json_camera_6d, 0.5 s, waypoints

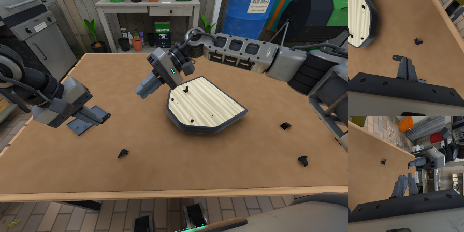R -95 -70 398, -75 65 8, -46 -43 -78, 12. L -227 12 394, 30 45 84, -71 69 -12, 2. Base. Head -11 50. Camera 485, 0 -64 -77
{"right": {"position": [-0.095, -0.070, 0.398], "rotation": [0.475, 0.623, -0.621, -0.455, -0.430, -0.780], "gripper": 0.012}, "left": {"position": [-0.227, 0.012, 0.394], "rotation": [0.634, 0.560, -0.534, -0.711, 0.693, -0.118], "gripper": 0.002}, "base": [0.000, 0.000, 0.000], "head": [-0.196, 0.874]}

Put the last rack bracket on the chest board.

{"right": {"position": [-0.124, -0.037, 0.400], "rotation": [0.516, 0.655, -0.552, -0.359, -0.419, -0.834], "gripper": 0.012}, "left": {"position": [-0.185, -0.002, 0.390], "rotation": [0.518, 0.655, -0.550, -0.776, 0.630, 0.020], "gripper": 0.000}, "base": [0.000, 0.000, 0.000], "head": [-0.199, 0.871]}
